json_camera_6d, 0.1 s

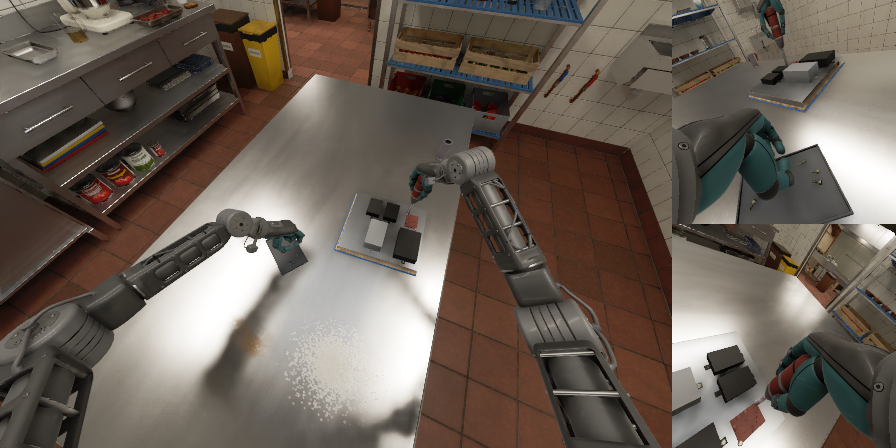R 263 -105 721, -1 56 83, -20 -81 55, 27, tips 14 24 124, 24 65 125, 6 67 125, -10 44 56. L -145 79 756, 16 66 73, -80 52 -30, 1, tips 18 -35 106, 18 -59 108, 6 -43 74, -10 -40 66. Base. Head 0 58. Camera 1476, 0 -52 -85
{"right": {"position": [0.263, -0.105, 0.721], "rotation": [-0.980, 0.158, -0.120, -0.198, -0.814, 0.546], "gripper": 0.027, "thumb": [0.014, 0.024, 0.124], "index": [0.024, 0.065, 0.125], "middle": [0.006, 0.067, 0.125], "ring": [-0.010, 0.044, 0.056]}, "left": {"position": [-0.145, 0.079, 0.756], "rotation": [0.577, 0.539, -0.614, -0.801, 0.520, -0.296], "gripper": 0.001, "thumb": [0.018, -0.035, 0.106], "index": [0.018, -0.059, 0.108], "middle": [0.006, -0.043, 0.074], "ring": [-0.010, -0.040, 0.066]}, "base": [0.000, 0.000, 0.000], "head": [0.001, 1.019]}

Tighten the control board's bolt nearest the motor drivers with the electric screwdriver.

{"right": {"position": [0.263, -0.101, 0.725], "rotation": [-0.980, 0.157, -0.120, -0.197, -0.813, 0.547], "gripper": 0.012, "thumb": [0.017, 0.054, 0.114], "index": [0.021, 0.051, 0.120], "middle": [0.005, 0.051, 0.118], "ring": [-0.010, 0.044, 0.056]}, "left": {"position": [-0.145, 0.079, 0.756], "rotation": [0.577, 0.539, -0.614, -0.801, 0.520, -0.296], "gripper": 0.001, "thumb": [0.018, -0.035, 0.106], "index": [0.018, -0.059, 0.108], "middle": [0.006, -0.043, 0.074], "ring": [-0.010, -0.040, 0.066]}, "base": [0.000, 0.000, 0.000], "head": [0.001, 1.020]}
